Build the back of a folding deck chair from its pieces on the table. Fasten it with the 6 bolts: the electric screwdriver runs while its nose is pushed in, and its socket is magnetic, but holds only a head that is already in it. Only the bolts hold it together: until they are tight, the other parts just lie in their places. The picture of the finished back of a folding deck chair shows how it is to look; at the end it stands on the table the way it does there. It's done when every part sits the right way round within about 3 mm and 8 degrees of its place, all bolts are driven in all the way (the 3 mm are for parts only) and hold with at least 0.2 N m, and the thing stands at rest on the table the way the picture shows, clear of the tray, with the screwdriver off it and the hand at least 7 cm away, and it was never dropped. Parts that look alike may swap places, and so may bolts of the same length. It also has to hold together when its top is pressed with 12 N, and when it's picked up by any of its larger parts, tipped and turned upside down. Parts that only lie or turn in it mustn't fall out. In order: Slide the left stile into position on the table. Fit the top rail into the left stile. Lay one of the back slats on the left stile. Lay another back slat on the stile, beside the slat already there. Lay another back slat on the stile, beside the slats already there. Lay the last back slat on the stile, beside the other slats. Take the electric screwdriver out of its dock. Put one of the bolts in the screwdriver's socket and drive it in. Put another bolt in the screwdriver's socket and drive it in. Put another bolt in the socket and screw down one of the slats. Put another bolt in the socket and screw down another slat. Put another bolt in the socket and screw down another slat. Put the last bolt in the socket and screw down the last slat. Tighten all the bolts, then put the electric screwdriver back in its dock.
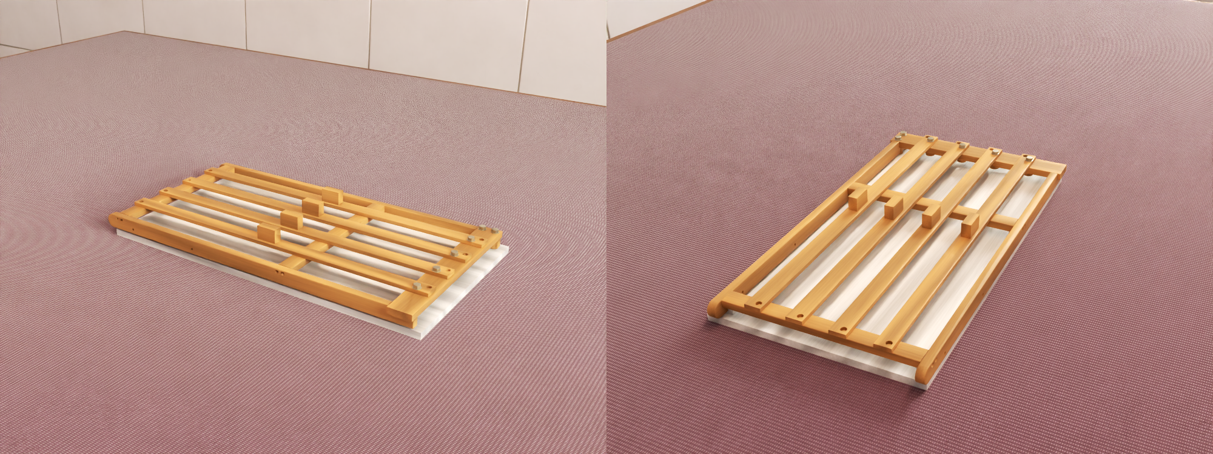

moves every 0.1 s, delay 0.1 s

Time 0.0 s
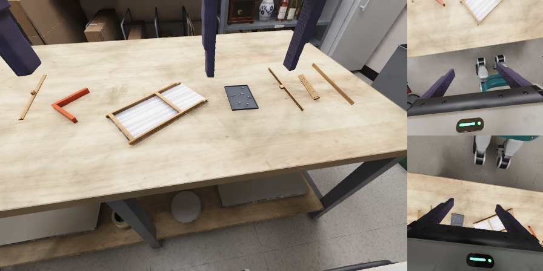C548 R521538326500600500401500485128e585505306 L445520289500600500599500517128e391488251

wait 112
R500496500 L500496500
R500488500e500488500 L500488500e500488500
R500480500e501478500 L500480500e499478500
R500475500e501473501 L500475500e498473500
R500473500e501473501 L500474500e498472501
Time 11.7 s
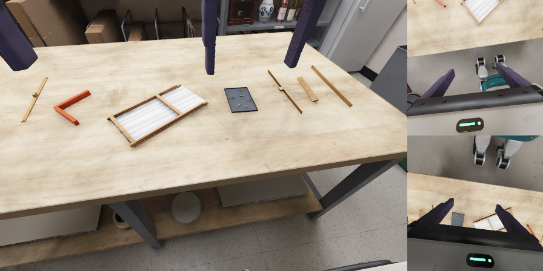C548 R521537326500600500401500485128e585502305 L445519289500600500599500517128e391486251

R500474500e501473502 L500474500e498472501
R500478500e501477502 L500478500e497475501
R500486500e502484503 L500485500e496482502
R500494500
hold
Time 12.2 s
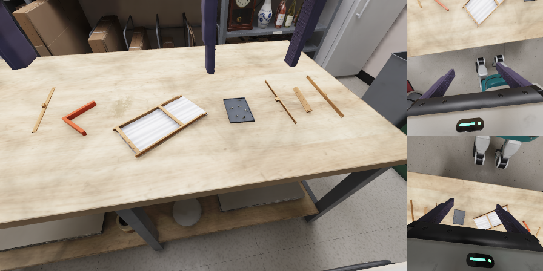C548 R521538326500600500401500485128e585504306 L445519289500600500599500517128e391487251

R500500500
hold
hold
hold
hold
R501500500 B500500497
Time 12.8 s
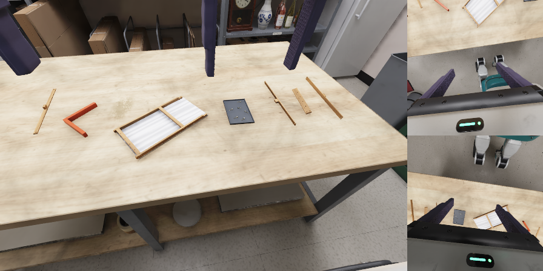C548 R521538326500600500401500485128e585504306 L445520289500600500599500517128e391488251

R504500500500501500500 L502500502500501500500 B500500489
R509500499500502500500 L506500505500502500500 B500500479
R513500498500503500500 L510499507500503500500 B500500470
R514500497500504500500e514499494 L511499507500504500500 B500500462
R514500497500504500500 L510500507500504500500 B500500455
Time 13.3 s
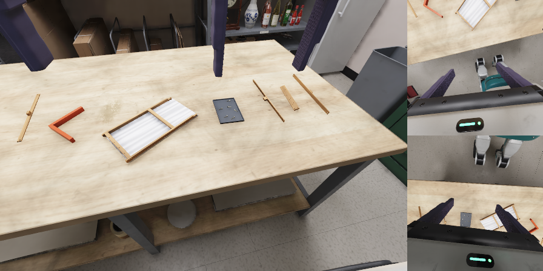C548 R526538325500600500401500489128e590505304 L449520291500600500599500512128e393487254

R514499497500504500500 L509500507500504500500 B500500447
R514500497500503500500 L509500507500504500500 B500500440
R513500497500503500500e512499494 L509500506500503500500 B500500434
R511500497499503500500 L508500505500503500500 B500500429
R509500497500503500500 L507500504 B500500425
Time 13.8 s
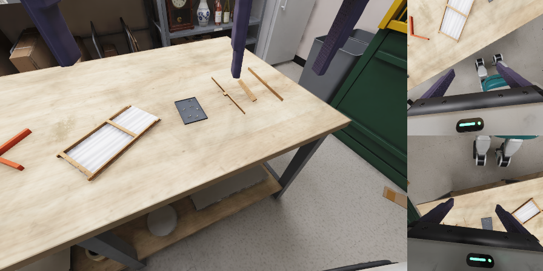C548 R533539323500600500400500496128e596505301 L453520295500600500600500505128e397486258

R508500497500502500500 L506500504501502500500 B500500423
R506499498500501500500 L505500503 B500500421
R504499498500501500500e503497496 L504500501500501500500 B500500419
R503500499 L502500501500501500500 B500500419
B500500421
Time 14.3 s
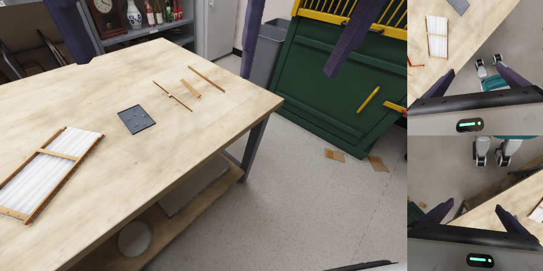C548 R536538322500600500400500498128e599505299 L456520296500600500600500503128e399485260

R499500500 B500500424
R497500501 L498500499500499500500 B500500427
R495500501500499499500 L496500498 B500500431
R494500502 L495500497500498500500 B500500436
R493500502500498500500 L494500496500498500500 B500500442
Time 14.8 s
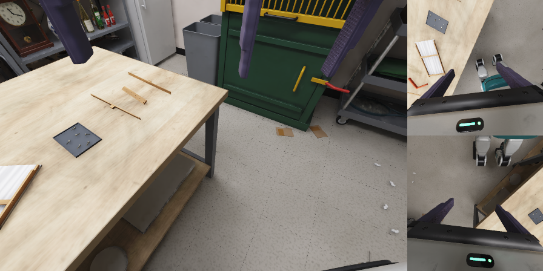C548 R534538323500600500400500497128e597504300 L454520296500600500600500504128e398486259

R491500502500497500500 L493500495500498500500 B500500449
R489500503500497500500 L492500495500497500500 B500500456
R487500503500497500500 L491500494500496500500 B500500465
R487500503500496500500e487502507 L490500493500496500500 B500500474
R486500503500496500500 L490500493500496500500e491500490 B500500483
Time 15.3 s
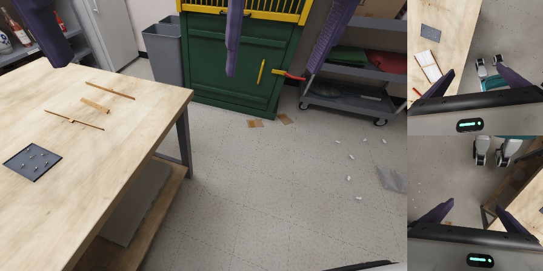C548 R529538324500600500400500491128e592504303 L450520293499600500599501510128e395487256

R485499503500496500500 L489500493500496500500 B500500491
R485500502500496500500 L490500492500497500500 B505500498
R487500502500497500500 L491500493500497500500 B516500500
R491501503500498500500 L494501497 B530500500
R496502504 L497501501499499500500 B542500500
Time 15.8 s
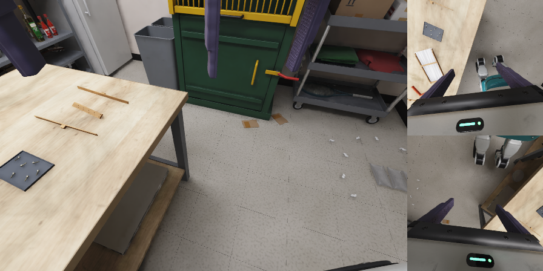C548 R522538326500600500401500485128e586504306 L445521289499600501599500516128e391488252

Re497504502 B552500500
R499500501 B558500500
B560500500
B558500500
B553500500
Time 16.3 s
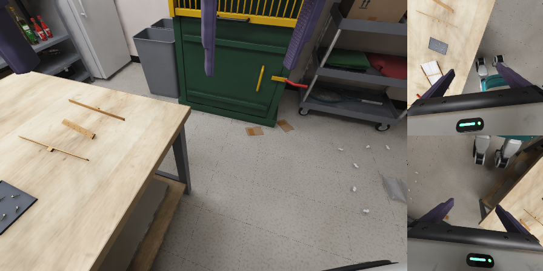C548 R521538326500600500401500485128e585504306 L445520289499600500599501516128e391488252

B545500501
B533500501
B520500500
hold
R500499498 L500499497 B500500504
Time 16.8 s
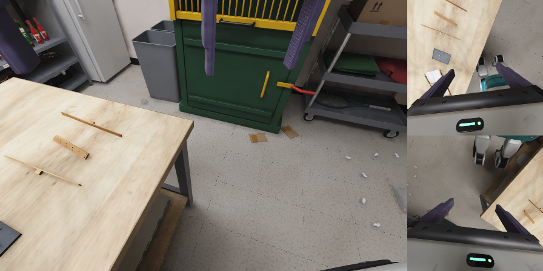C548 R521538326500600499401500485128e585504305 L445520289499600499599501516128e391488252

R497499499500499500500 L498500496501499500500 B498500511
R492500501500498500500 L494500496501498500500e495499492 B499500517
R489501502500497500500 L492500496500497500500 B500500523
R489500501500497500500 L493500494500497499500 B501500530
R489500501500497500500 L493500494500497500500e495500490 B501500536
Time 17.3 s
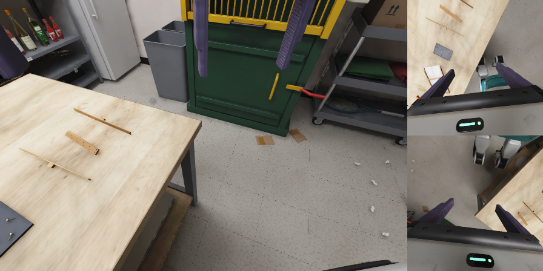C548 R517538326500600499402500481128e582504307 L443520287500600500598500520128e388488249

R489500501500497500500 L493500494500497500500 B501500542
R490500501500497500500 L494500493500497500500e496499490 B500500548
R490500501500498500500 L494500494 B500500553
R490500500501498500500 L494500494500498500500 B500500557
R491500501501498500500 L494500495500497500500e497499492 B500500562
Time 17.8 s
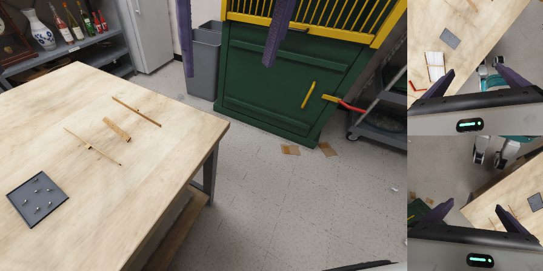C548 R512538327500600499403500477128e579504306 L439520284500600500597500524128e387488247

R492500501500498500500 L495500495 B500500566
R492500500500498500500 L495499495500498500500 B500500570
R492500500500498500500 L496500496e498499493 B500500574
R493500500500498500500 L496500496500498500500 B500500577
R494500500 L497500495 B500500579
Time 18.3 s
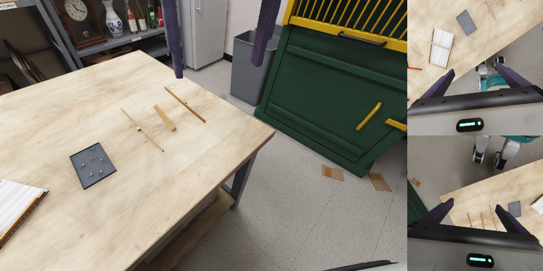C548 R507539327501600499404500472128e572503308 L437521281500600500596500529128e385488240

R495500500501499500500 L497500496500499500500 B500500581
R496500500 L498500498500499500500e500499495 B500500582
R497500500500499501500 L498499498 B500500583
R498500500500499501500 B500500584
L499500499500499500500 B500500584
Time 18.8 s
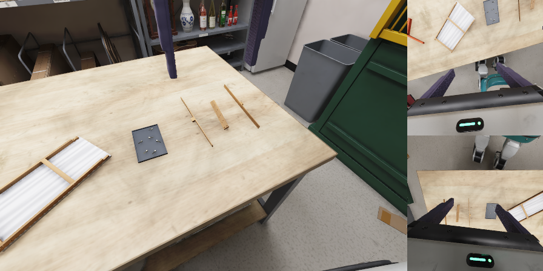C548 R505538327500600499404500471128e571503309 L435520280500600500595500530128e384488238

B500500583
L500500500 B500500582
R501499500 L501500501 B500500581
R502500500 L502500502500501501500 B500500579
R504500500500501500500 L502500502 B500500576
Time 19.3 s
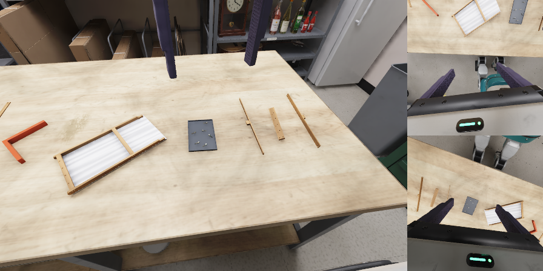C548 R506538327500600500404500471128e571503309 L436520280500600500595500530128e384488238

R505500500 L503500502500501500500 B500500572
R505500499500501500500 L503500503500502500500 B500500569
R506500499500501500500 L503500504 B500500565
R506500500500502500500 L504499504499501500500e502501508 B500500561
R507500500500502500500 L505499504499502500500 B500500556
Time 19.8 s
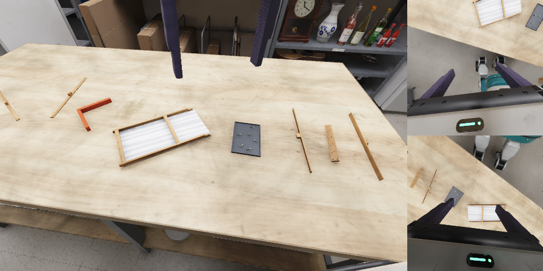C548 R509538327500600499404500473128e573503308 L437520282500600500596500528128e385488241

R508500500500502500500 L505500505500502500500 B500500551
R509500500500502500500 L505500505500502500500 B500500545
R509500499500502500500 L506500505500503500500e502501509 B500500540
R510500499500503500500 L506500505 B500500534
R510500500500503500500 L506500506500502500500 B500500528
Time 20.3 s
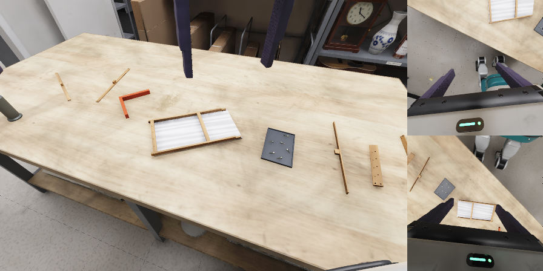C548 R513539327500600500403500477128e578504308 L440520284500600500597500524128e387488245

R511500499500503500500 L507500506500503500500e504501509 B500500521
R511500499500503500500 L507500506500503500500 B500500515
R511500499500503500500 L507500506500503500500 B500500509
R511500498500502500500 L507500506500503500500
R510500498500502500500 L507500506500503500500e504501509
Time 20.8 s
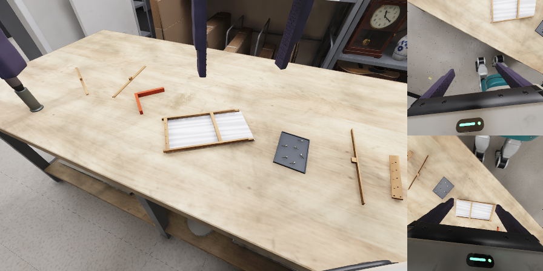C548 R519538326500600500402500483128e583505307 L444520288500600500598500518128e390487249

R508500499500502500500 L505500505
R504500500 L502500503
hold
hold
hold
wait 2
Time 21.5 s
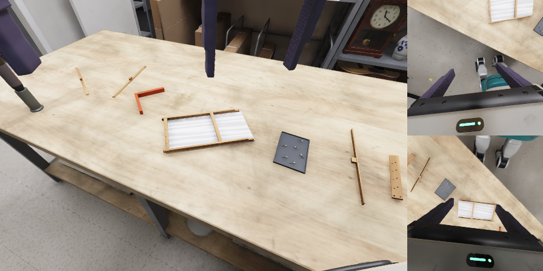C548 R521538326500600500401500484128e585505306 L445520289500600500599500517128e391487251

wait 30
R499501499
R498502497498500501500
R496502495497500503500
R495503494496500504500e506500498
R494504491495499505500
R492504488494499507500e507502498
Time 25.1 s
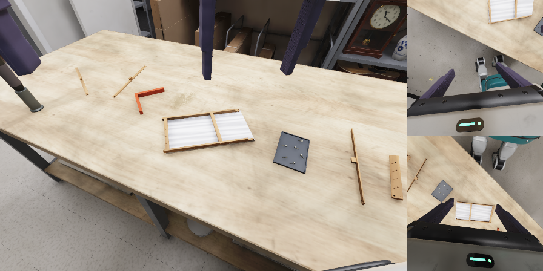C548 R519540323496600495401495484128e587506306 L445520289500600500599500517128e391487251

R489505486492500508500e508502497
R488504484490500509500e509502497
R487503482489501510500e510503498
R485501480488502511500e511504497
R484498479486502512500e511505497
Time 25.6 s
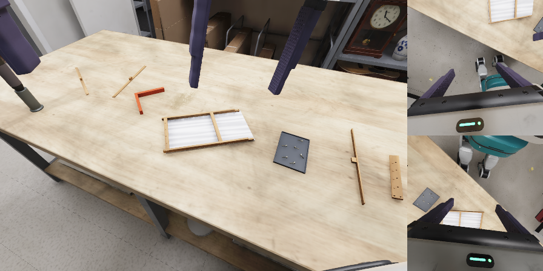C548 R513542315479595478404476487128e592508304 L445520289500600500599500517128e391487251

R482495478484503514500e513506496
R481491477483505515500e515506495
R481486478482507515500e515506494
R480481480480508516500e516507494
R479476485478510517500e516508493
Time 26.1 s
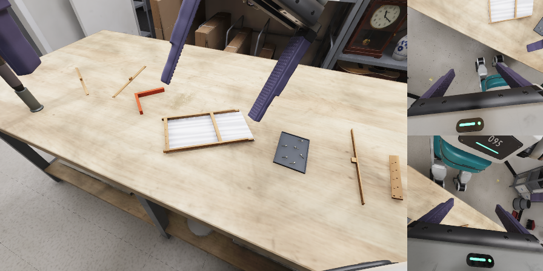C548 R503537303453575455414450507128e599510302 L445520289500600500599500517128e391487251

R480471490477513518500e517508492
R481466497475515518500e518509491
R483462506473516517500e518509491
R487461517472518517500e518510490
R491461528470521517500e519510488
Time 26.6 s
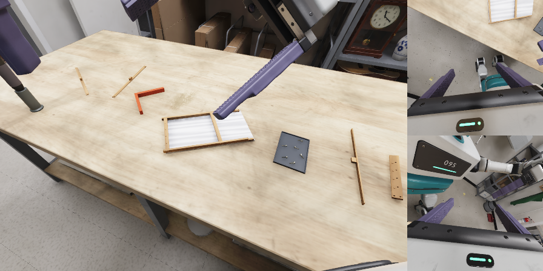C548 R492519301420530447441440554128e609515297 L445520289500600500599500517128e391487251

R497464540468523516500e519511487
R503469551467524514500e519511486
R511478561465526513500e518512485
R519490570463527512500e518512483
R527505576461527510500e517511483
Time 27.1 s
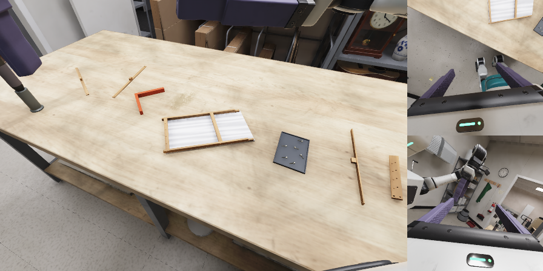C548 R494503328402483487491480598128e619520289 L445520289500600500599500517128e391488251

R534520578459527508500e516511484
R540537576457528506500e515510484
R543552571456528504500
R540562560457526501500e508505490
R533564546459522497500
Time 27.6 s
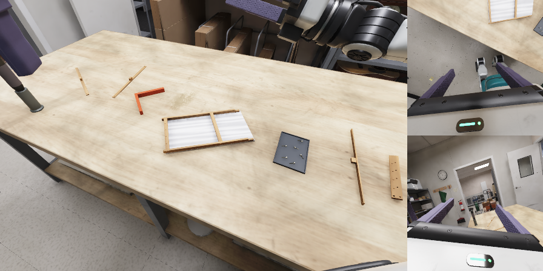C548 R514522368416488552537556574128e626526281 L445520289500600500599500517128e391487251

R523557532464518494500
R516546523469516491500e492493509
R510536516472514489500
R504525510474513489500
R500519506474514491500
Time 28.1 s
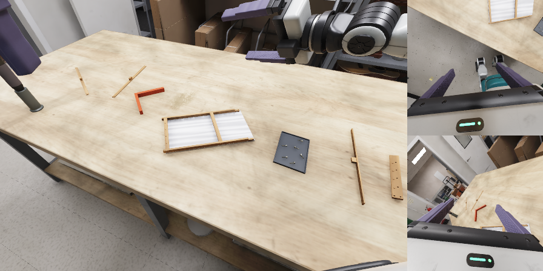C548 R524548382437537569561578513128e620519286 L445520289500600500599500517128e391487251

R499516504472517494500e472481523
R499516502470522498500
R498520500469528502500
R498521500471531506500e468492522
R498523499475532508500
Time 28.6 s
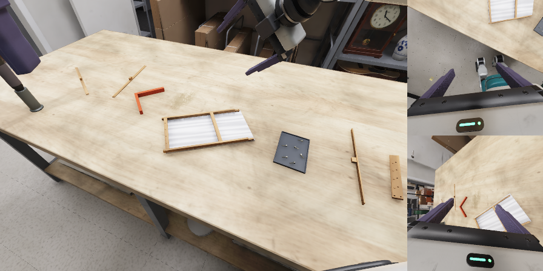C548 R523557384464575556554565447128e603510299 L445520289500600500599500517128e391487251

R498524499478532509500
R497522499481531508500
R497522498482531508500
R497522497484531507500e479508512
R496521496485531506500
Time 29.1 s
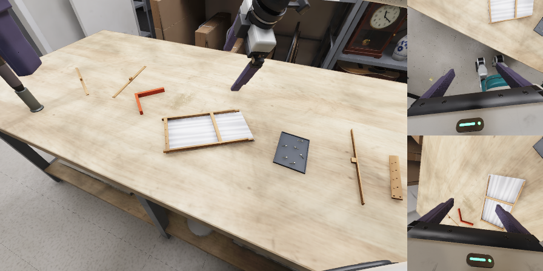C548 R522569383478589541506543410128e593511305 L445520289500600500599500517128e391487251

R495520495486530505500
R495519494487529504500
R495518494488528504500
R495517493490527503500
R495516492490525502500
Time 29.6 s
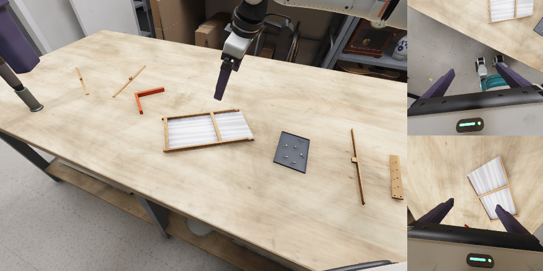C548 R519580380489596524446515417128e580515311 L445520289500600500599500517128e391487251

R494515492491524501500
R494513492492522501500e485510506
R495512492493521500500
R496511492493520500500
R494510491494518500500
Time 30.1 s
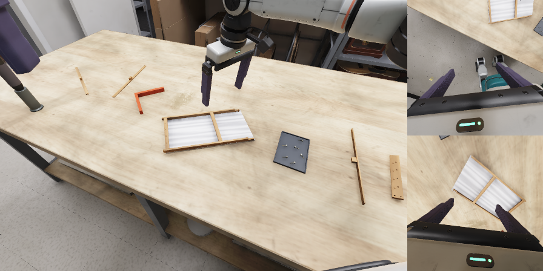C548 R517587376495599513418504443128e573518314 L445520289500600500599500517128e391487251

R495509492494516499500
R496508493495514499500
R496507494496512499500
R497506494497511499500
R498505495497509499500
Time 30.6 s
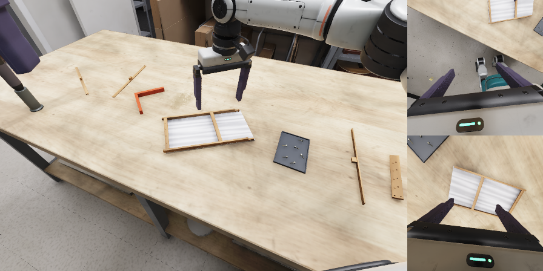C548 R514592372499600504405500470128e567521315 L445520289500600500599500517128e391487251

R498503496498507500500
R498502497498505500500
R499502498499504500500
hold
hold
